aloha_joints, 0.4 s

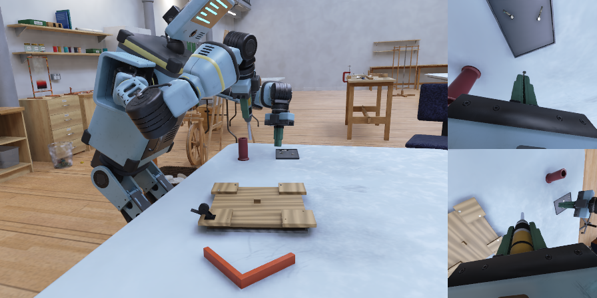R joints 101 52 -46 114 -76 99 -117, 450 -204 246, -3 42 -91, 1 91 42, 30. L joints 95 34 -67 103 79 -88 -51, 499 99 71, -2 -27 -96, 91 -41 10, 2. Torso joints 363. Base. Camera 694 -1209 385, -30 92 -24, 95 30 -4
[1.652, 0.585, -1.172, 1.794, 1.379, -1.538, -0.893, 0.01, 1.758, 0.900, -0.808, 1.991, -1.321, 1.734, -2.046, 0.27, 0.363, 0.000, 0.000, 0.000]

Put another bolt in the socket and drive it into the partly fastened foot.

[1.574, 0.543, -1.076, 1.817, 1.370, -1.500, -0.137, 0.00, 1.737, 0.806, -0.796, 1.945, -1.334, 1.639, -2.025, 0.00, 0.363, 0.000, 0.000, 0.000]
